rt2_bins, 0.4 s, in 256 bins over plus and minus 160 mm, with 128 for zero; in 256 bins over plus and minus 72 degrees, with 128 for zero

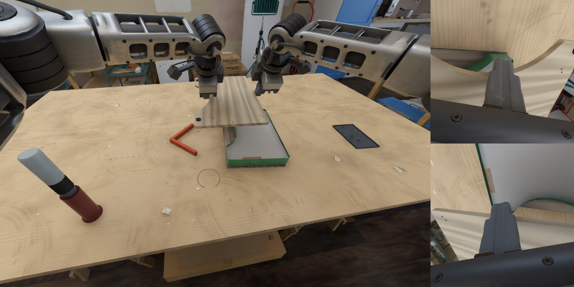R 660 -101 195, 52 8 -85, -84 -14 -52, 0. L 630 70 194, 52 10 -85, 84 16 53, 0. Base. Head 4 42. Camera 124 6 438, 74 5 -67, 7 -100 0

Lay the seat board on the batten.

0 128 132 128 127 128 129 255 127 132 128 128 128 129 255 128 128 123 128 128
